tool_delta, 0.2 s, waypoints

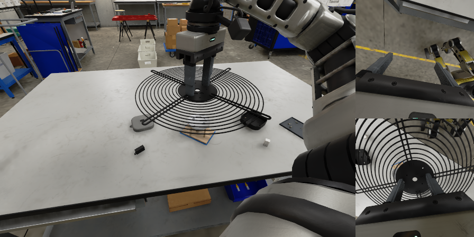R 51 182 346, 1 100 -1, -66 0 -75, 57. L -425 222 -20, 0 100 0, 99 0 14, 110. Base. Head -39 40. Camera 1228, 0 64 77, 100 0 0

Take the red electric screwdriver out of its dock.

R498502498500500500511 L497498500500500500500 B501500497 E501500
